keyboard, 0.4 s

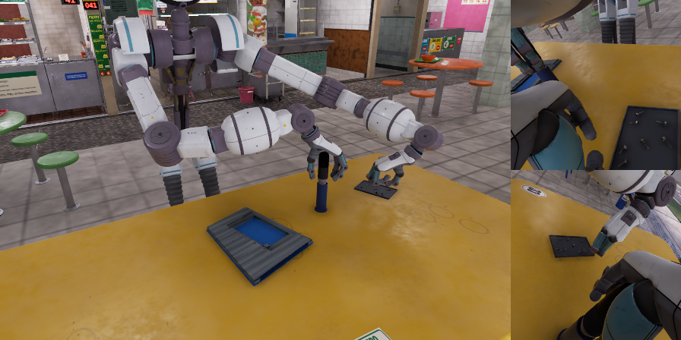R 233 552 1151, -8 100 4, 99 7 10, 60, tips 22 19 153, 34 99 155, 9 100 154. L 481 644 1222, -2 99 13, 100 2 0, 7, tips 24 -38 133, 26 -78 136, 9 -54 93. Base. Camera 1458, -1 42 91, 100 3 0

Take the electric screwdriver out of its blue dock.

R> f7 x10 thumb -1 -9 1 index 1 0 0 middle 0 -1 1 L> x1
